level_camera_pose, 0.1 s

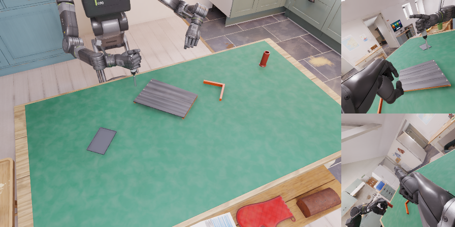R -135 739 1024, 81 -5 59, 58 -9 -81, 0, tips 63 96 79, 22 36 66, 5 35 67, -12 32 64, -28 40 71. L 87 826 1174, -26 93 -27, 15 31 94, 4, tips 17 -33 106, 18 -61 108, 6 -43 74, -10 -41 66, -21 -39 59. Base. Camera 1826, 0 76 65, 100 -1 0
R466685506581495559558491419000t500500500i500500500m500500500r500500500l500500500 L522706544474593473515531594004t500500500i500500500m500500500r500500500l500500500 B500500500

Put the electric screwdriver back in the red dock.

Ri500503496m500504495r500503495l500501498 L522706544474593473515531594003 B479504512
